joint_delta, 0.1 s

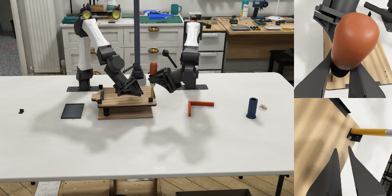R joints 30 9 112 21 66 72, 374 4 117, 29 64 -71, 44 57 69, 17. L joints 12 22 88 66 26 95, 398 53 209, -16 -88 -44, -99 17 2, 29. Camera 1876 -40 835, -90 5 -44, 5 100 0

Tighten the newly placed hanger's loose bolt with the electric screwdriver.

L500500500500500500490
